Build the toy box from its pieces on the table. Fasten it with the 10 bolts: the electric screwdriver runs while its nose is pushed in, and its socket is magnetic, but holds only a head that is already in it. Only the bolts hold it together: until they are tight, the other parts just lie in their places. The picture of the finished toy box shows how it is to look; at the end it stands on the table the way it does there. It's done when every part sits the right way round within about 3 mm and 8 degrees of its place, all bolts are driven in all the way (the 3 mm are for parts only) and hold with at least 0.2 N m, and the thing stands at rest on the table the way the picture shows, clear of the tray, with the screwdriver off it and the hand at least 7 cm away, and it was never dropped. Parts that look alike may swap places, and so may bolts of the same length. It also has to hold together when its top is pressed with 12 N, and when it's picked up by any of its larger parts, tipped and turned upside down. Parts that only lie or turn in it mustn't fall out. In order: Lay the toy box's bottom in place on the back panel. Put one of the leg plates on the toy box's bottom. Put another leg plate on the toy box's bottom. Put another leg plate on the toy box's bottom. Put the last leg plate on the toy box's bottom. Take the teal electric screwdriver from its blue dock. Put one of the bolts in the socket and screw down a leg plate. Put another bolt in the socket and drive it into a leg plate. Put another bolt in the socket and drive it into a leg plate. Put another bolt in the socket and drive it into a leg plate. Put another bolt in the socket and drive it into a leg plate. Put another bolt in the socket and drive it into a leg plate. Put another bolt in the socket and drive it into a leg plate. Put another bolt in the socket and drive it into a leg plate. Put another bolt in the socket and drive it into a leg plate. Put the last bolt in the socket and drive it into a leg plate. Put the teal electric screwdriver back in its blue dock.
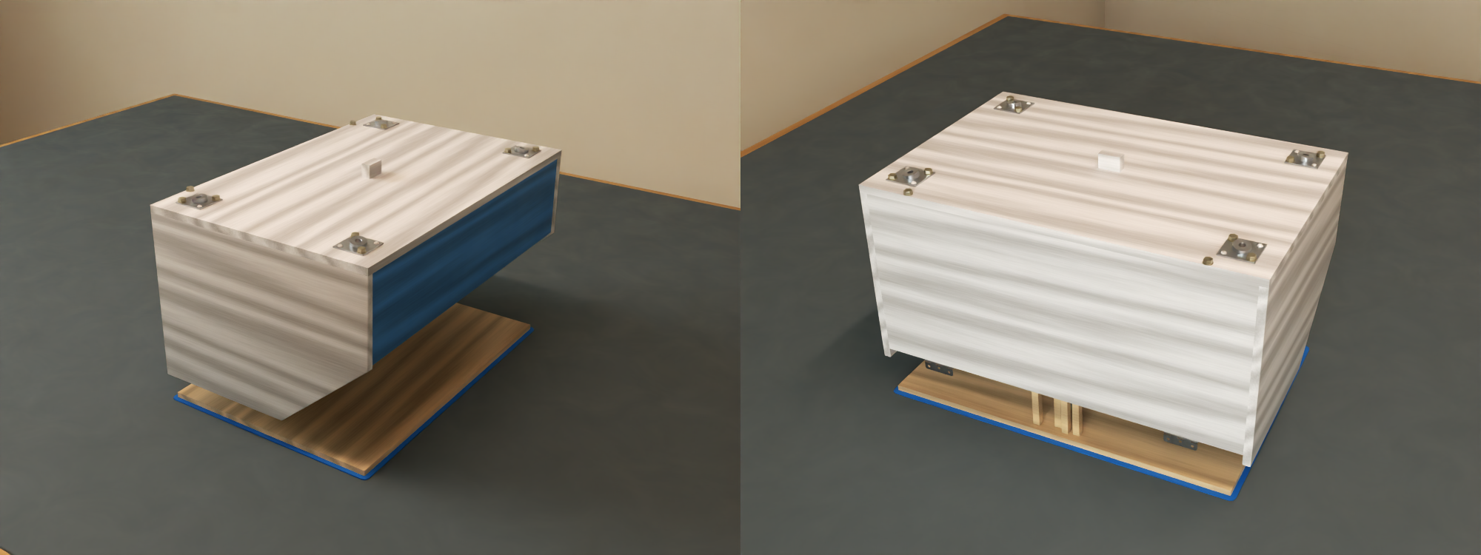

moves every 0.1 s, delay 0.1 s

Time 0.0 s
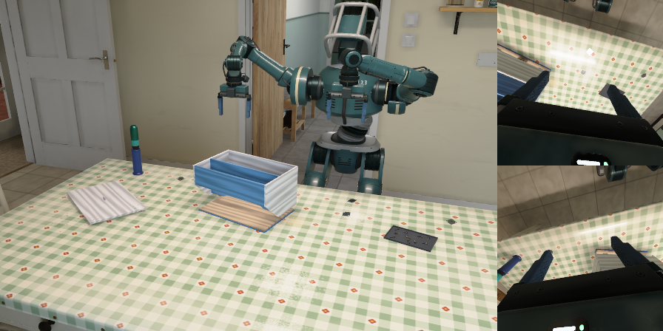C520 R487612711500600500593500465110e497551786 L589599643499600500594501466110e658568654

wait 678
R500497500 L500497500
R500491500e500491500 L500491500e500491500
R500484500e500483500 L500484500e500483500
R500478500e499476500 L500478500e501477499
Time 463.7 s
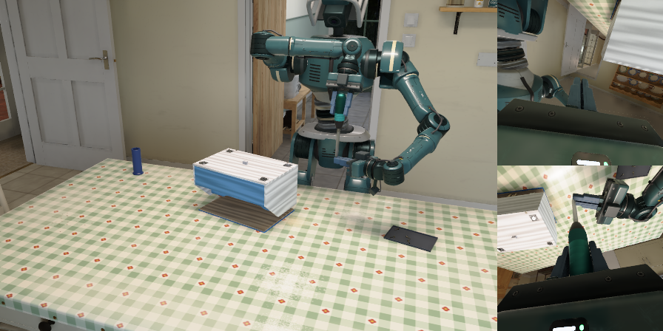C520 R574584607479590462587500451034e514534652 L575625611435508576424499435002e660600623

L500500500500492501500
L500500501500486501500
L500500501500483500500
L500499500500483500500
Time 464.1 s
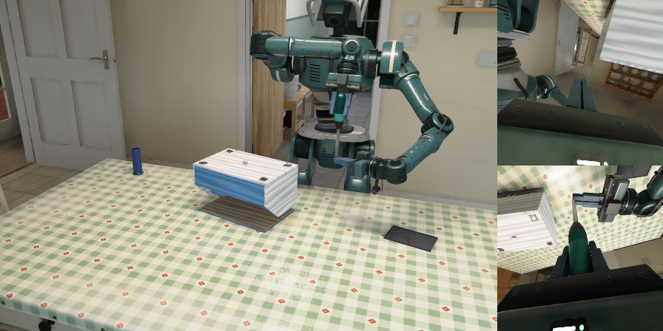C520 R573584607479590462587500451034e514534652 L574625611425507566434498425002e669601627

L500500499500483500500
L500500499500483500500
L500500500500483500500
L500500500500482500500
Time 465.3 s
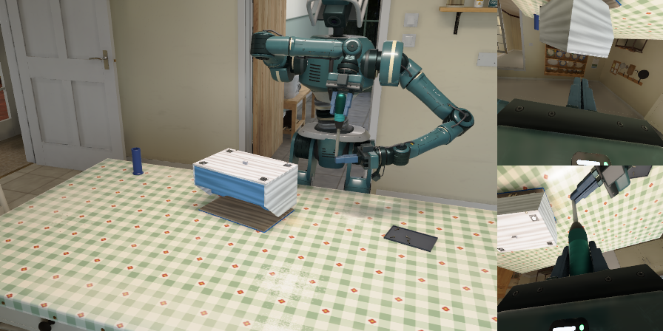C520 R574584607478590462587500451034e514534652 L574625610400508494506498400002e694603650

L500500500500496500500
L499499500500507500500
hold
L500499501500503501500
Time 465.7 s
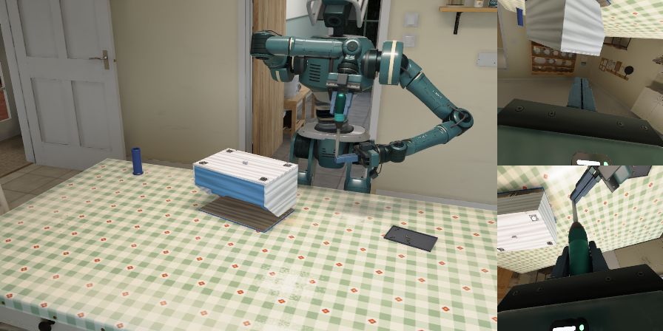C520 R573584607478590461587500451034e514534652 L574625610401508490509499400001e694603650

hold
hold
R500500500
hold
hold
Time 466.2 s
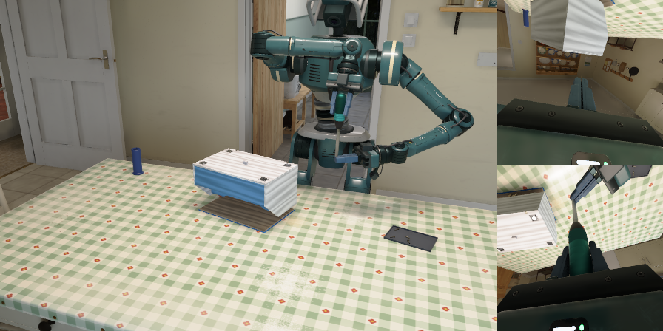C520 R574584607478590462587500451034e514534652 L574625610401507491508499400001e694603650

hold
hold
hold
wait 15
L500500500500500500515
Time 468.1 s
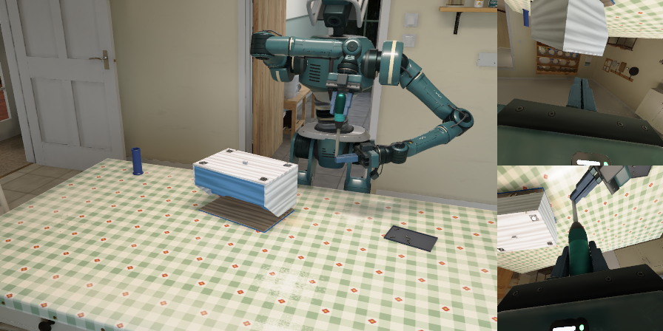C520 R574584607478590462587500451034e514534652 L574625610401507492508499400001e694603650

L500500500500500500509
hold
hold
L501500500
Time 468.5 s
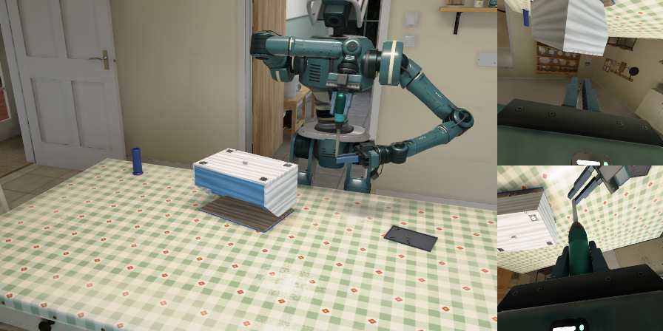C520 R574584607479590461587500451034e514534652 L574625610401507492508499400010e694603650

L503500500
R500498501 L507500500500500499500
R499496501 L512501500500500498500
R494494501 L516504497500500496489
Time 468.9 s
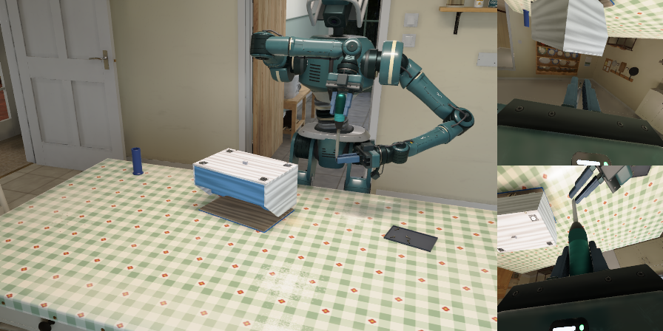C520 R573583607479590461587500451034e514534652 L576625610401508492508499400010e696601651

R487493502 L519508492501500492500
R476493503 L519514487502500486500
R465495504 L519520482502500480500
R457497506 L519524479502500476500e501462471
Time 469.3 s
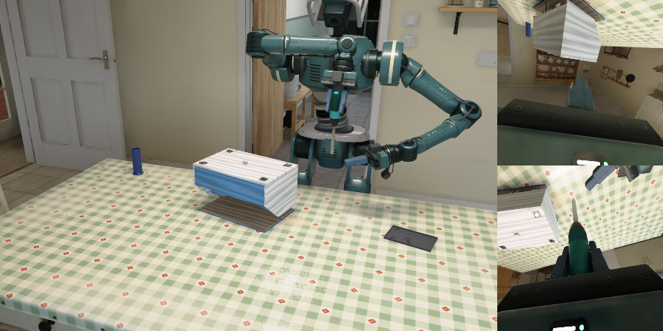C520 R566581608479590461587500451034e505533655 L584630606403524492508499400000e700590644

R453499507 L519526476503500473500e496467472
R451500508 L520526475503500472500
R449501509 L521527474503499472500
R449500509 L522526474503499472500
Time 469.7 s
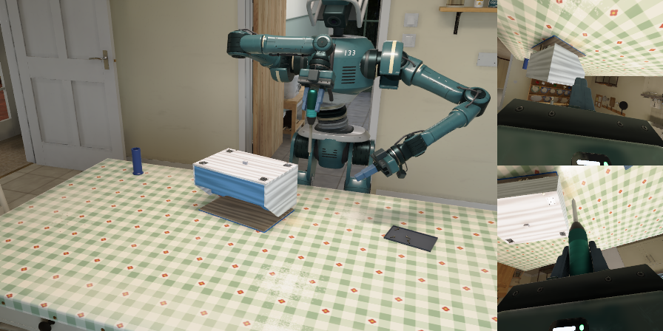C520 R545581611479590461587499451034e487535666 L593641596419559494508500400000e696578633

R449500509 L522526473503499472500
R450500508 L522525474503499472500
R449500508 L523525476502499472500
R448500508 L523524477502499473500
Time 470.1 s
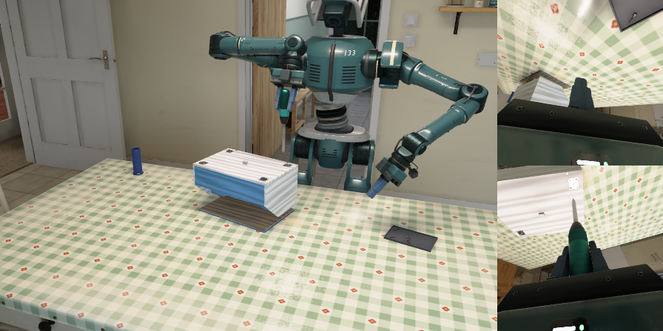C520 R523581615479590461587500451034e472539681 L603652585450586497509501400000e687576624

R448500509 L521523479502499475500
R449500509 L518523481502499478500
R449499508 L515523484501499481500
R450499508 L512523487501500485500
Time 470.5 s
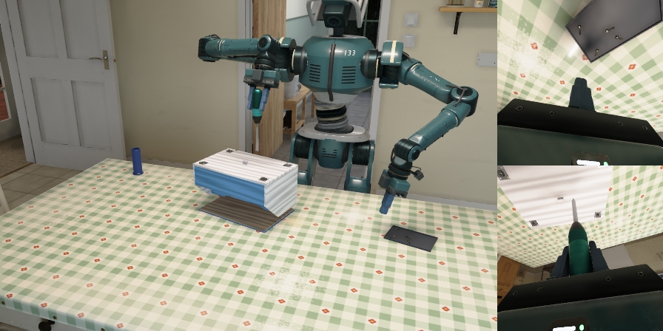C520 R501582618479590461587500451034e462544697 L612662576483598499511501401000e675578617

R450500508e489505534 L509523490501500488500
R451501508 L507522494501500491500
R455502508 L504520496500500495500
R460504508 L502518499
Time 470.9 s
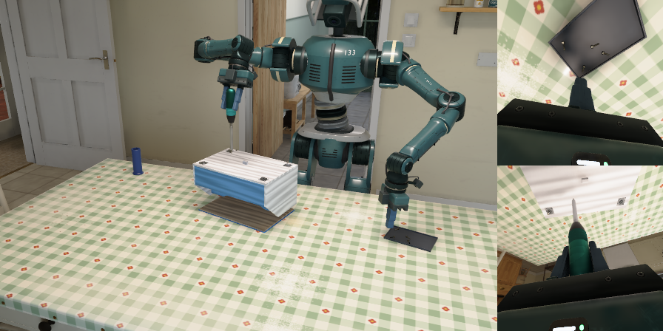C520 R479582622478590461587500451034e458547711 L616671572499600501511501401000e666582615

R465507507 L500512500
R471510505 L499506500
R478514504
R486513503
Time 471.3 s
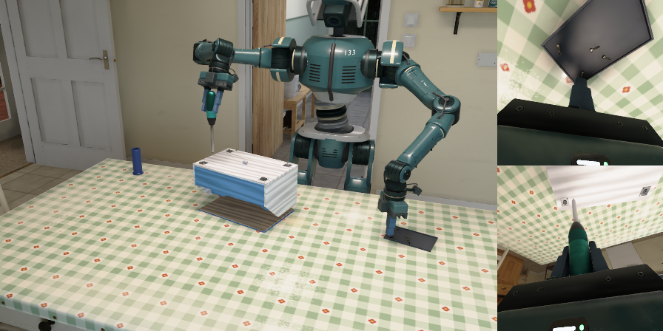C520 R465586624478590461587500451034e457550717 L616676572499600500511500401000e664583615

R493510502
R498506501
hold
hold
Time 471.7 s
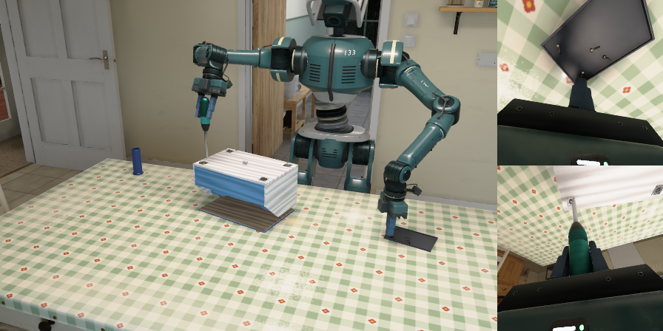C520 R462591625478590461587500451034e457551719 L616676572499600500511500401000e664583615

hold
hold
L500500500500500499500
hold
L500500500500500500500
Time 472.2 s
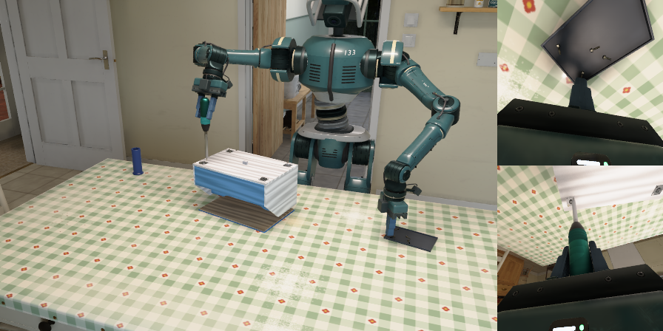C520 R462591625478590461587500451034e457551719 L616676572500600500511500401000e664583615

hold
hold
hold
hold
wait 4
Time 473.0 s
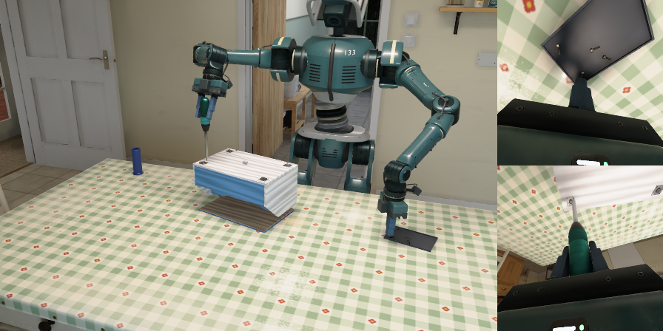C520 R462591625478590461587500451034e457551719 L616676572500600500511500401000e664583615

hold
hold
hold
hold
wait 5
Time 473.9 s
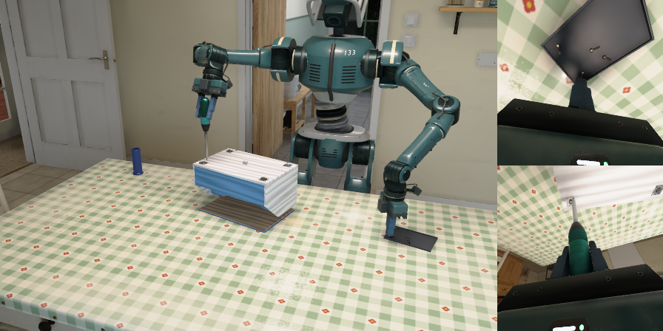C520 R462591625478590461587500451034e457551719 L616676572500600500511500401000e664583615

hold
hold
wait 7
R500500500
R500501500
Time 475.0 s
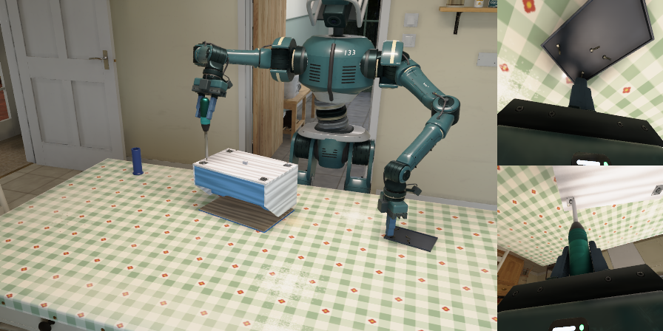C520 R462591625478590461587500451034e457551719 L616676572500600500511500401000e664583615

R501502500
R501502500
R501502500
R500501501
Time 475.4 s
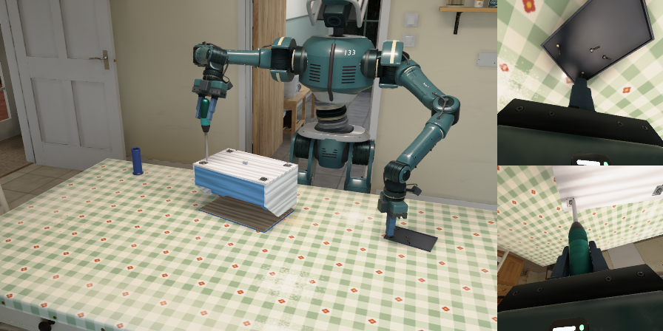C520 R462592625478590461587500451034e457551719 L616676572500600500511500401000e664583615

hold
R500500500
hold
R501501500
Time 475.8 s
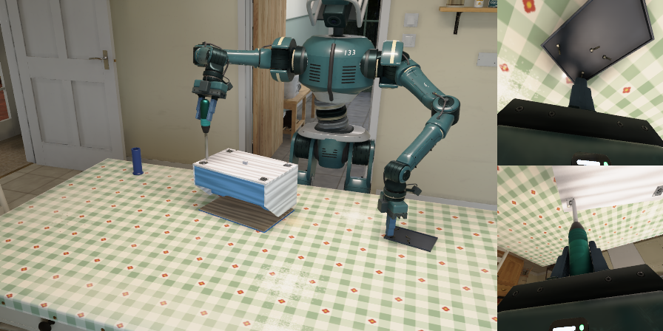C520 R462592625478590461587500451034e457551719 L616676572500600500511500401000e664583615

R500501501
R500502501
R500502501
R500503501
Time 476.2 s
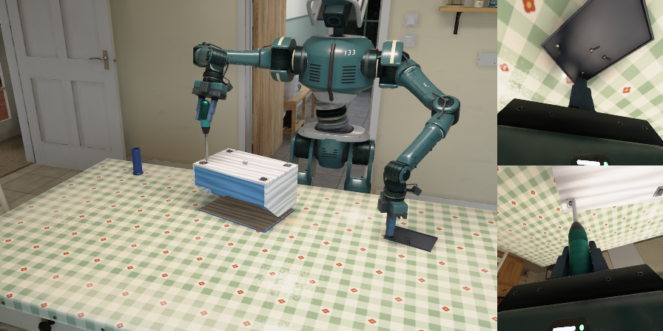C520 R462593625478590461587500451034e457552719 L616676572500600500511500401000e664583615

R500503501
R500503500
R500499500
hold
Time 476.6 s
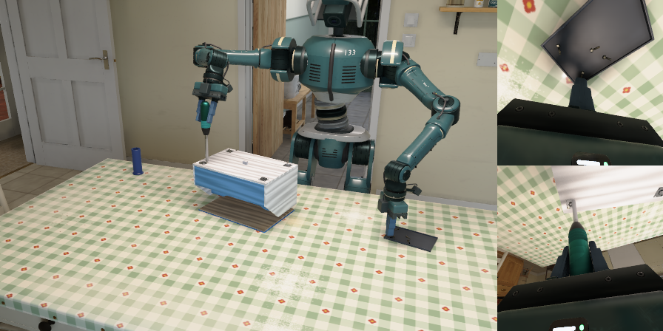C520 R462594625478589461587500451034e457552719 L616675572500600500511500401000e664583615

hold
hold
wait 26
R500501501
R500503501
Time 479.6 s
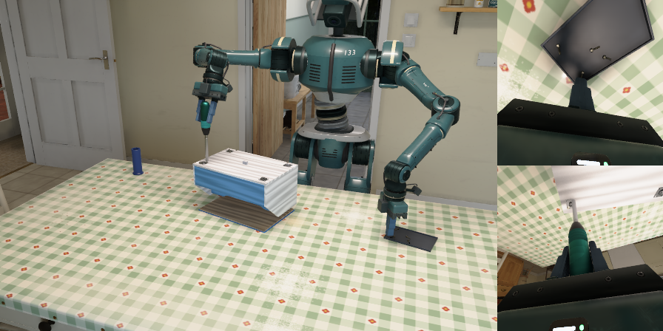C520 R462594625478590461587500451034e457552719 L616676572500600500511500401000e664583615

R500505501
R500506500
R500506500
R500506500
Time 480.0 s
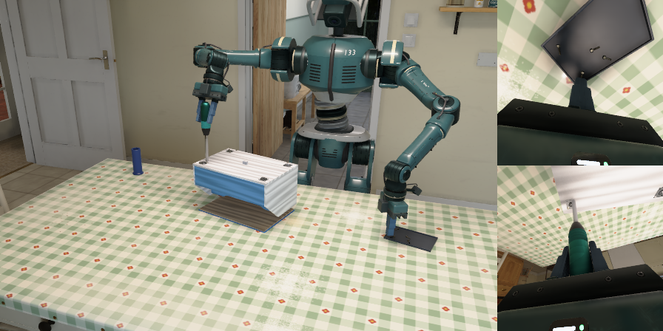C520 R462594625478589461587500451034e457552719 L616676572500600500511500401000e664583615

hold
R500506500
hold
hold
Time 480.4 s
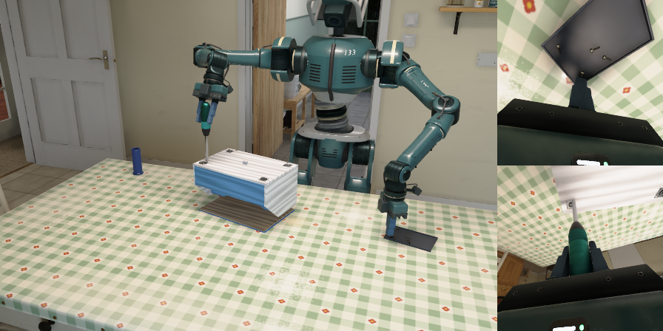C520 R463595625478589461587500451034e457552719 L616676572500600500511500401000e664583615

hold
hold
hold
R500506500
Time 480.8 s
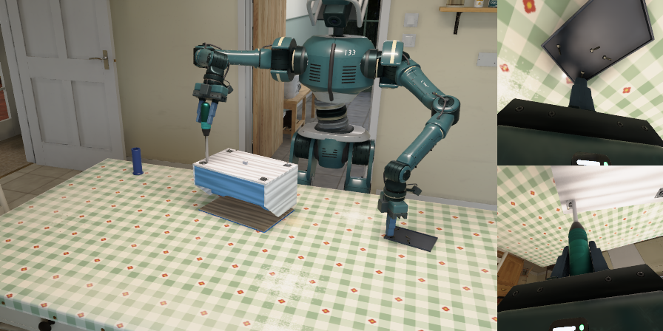C520 R463595625478589461587500451034e457552719 L616676572500600500511500401000e664583615

hold
hold
hold
R499505500
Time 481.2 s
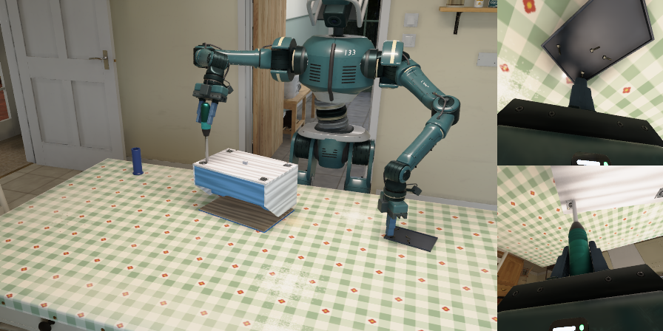C520 R463595625478589461587500451034e457552719 L616676572500600500511500401000e664583615

hold
hold
R500506500
hold
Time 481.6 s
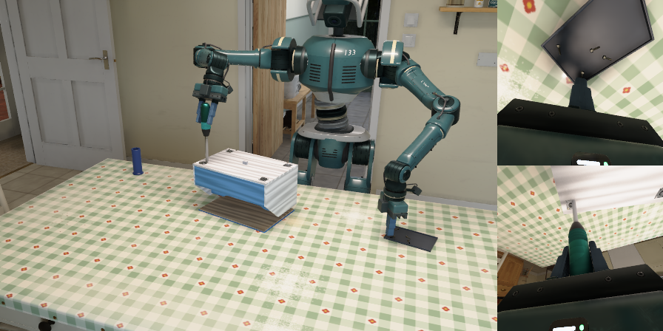C520 R462595625478589461587500451034e457552719 L616676572500600500511500401000e664583615

hold
hold
hold
hold
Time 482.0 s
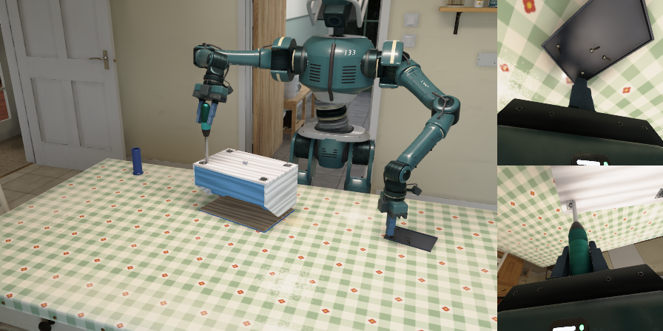C520 R462595625478589461587500451034e457552719 L616676572500600500511500401000e664583615

hold
hold
R500506500
hold
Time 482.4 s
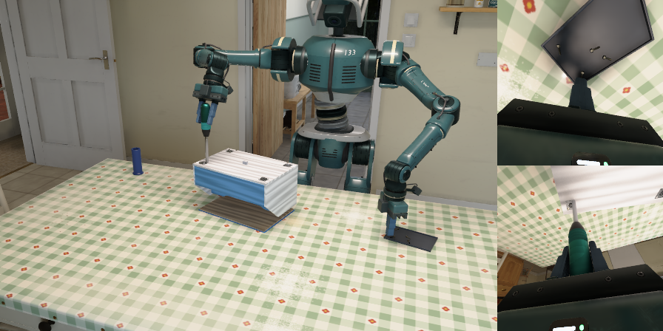C520 R462596625478589461587500451034e457552719 L616676572500600500511500401000e664583615

hold
hold
hold
R499505500
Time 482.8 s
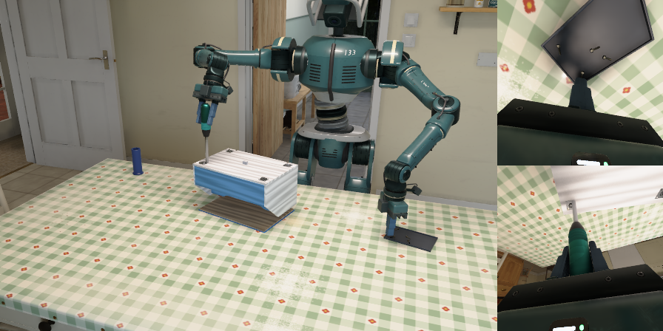C520 R463596625478589461587500451034e457552719 L616676572500600500511500401000e664583615

hold
hold
hold
R500505500
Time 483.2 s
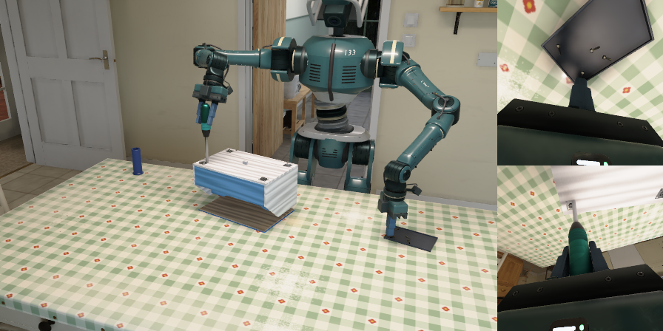C520 R462596625478589461587500451034e457552719 L616676572500600500511500401000e664583615

hold
hold
hold
hold
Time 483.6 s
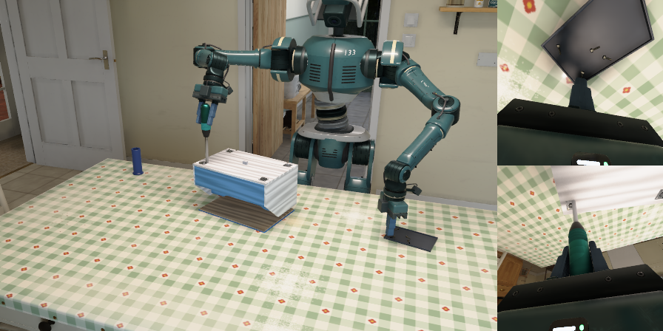C520 R462596625478589461587500451034e457552719 L616675572500600500511500401000e664583615

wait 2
R500504500
R499502500
R500500500
R500498500
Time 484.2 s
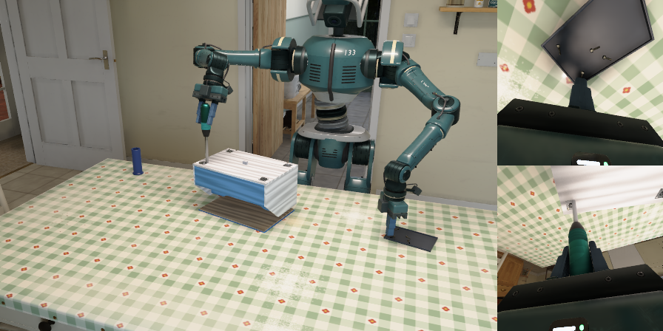C520 R462595625478590461587500451034e457552719 L616676572500600500511500401000e664583615

R500496501
R500492501
R501488501
R501488501
